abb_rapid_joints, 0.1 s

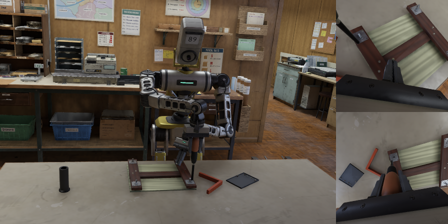R joints 82 6 -79 56 79 -94 49, 547 -29 947, -1 1 -100, 0 -100 -1, 34. L joints 26 5 -53 99 -164 76 15, 431 -78 827, 42 -39 -82, -68 -74 0, 2. Torso joints 426. Base. Camera 1874 -374 1515, -95 15 -28, 14 99 6
T_ROB_R: MoveAbsJ [81.9,6.2,-79.4,56.1,78.6,-93.6,48.9], vmax, fine, tool0;
T_ROB_R: g_MoveTo 34.1;
T_ROB_L: MoveAbsJ [25.7,5.0,-52.6,99.2,-164.2,76.4,14.7], vmax, fine, tool0;
T_ROB_L: g_MoveTo 1.6;
Set_torso [426.2];
Set_base [0.0,0.0,0.0];

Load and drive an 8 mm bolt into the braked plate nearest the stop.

T_ROB_R: MoveAbsJ [81.6,6.5,-79.6,56.7,78.1,-93.0,49.2], vmax, fine, tool0;
T_ROB_R: g_MoveTo 24.7;
T_ROB_L: MoveAbsJ [27.9,3.0,-54.2,92.0,-164.1,71.7,15.3], vmax, fine, tool0;
T_ROB_L: g_MoveTo 0.0;
